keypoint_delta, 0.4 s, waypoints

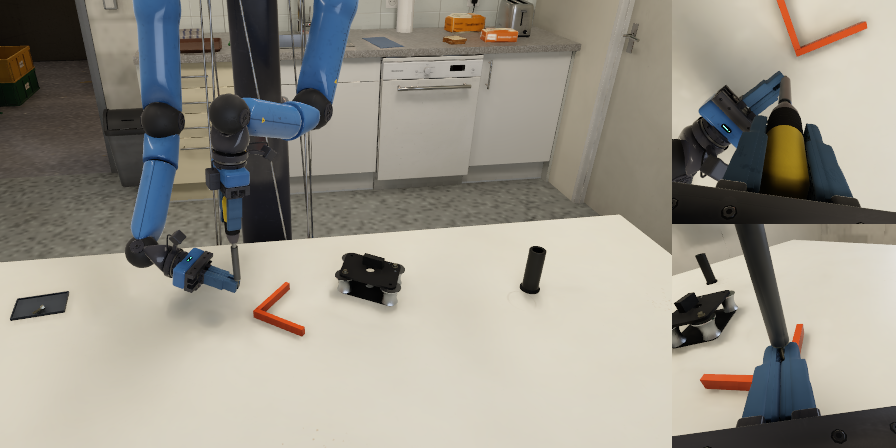R -224 712 993, 94 21 -26, -27 1 -96, 5. L -213 549 989, -7 100 -4, 47 0 -88, 31. Base. Camera 802, 0 49 87, 100 -1 0

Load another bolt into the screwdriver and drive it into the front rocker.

R500500500505501514496501486 L500498500486500528514500474
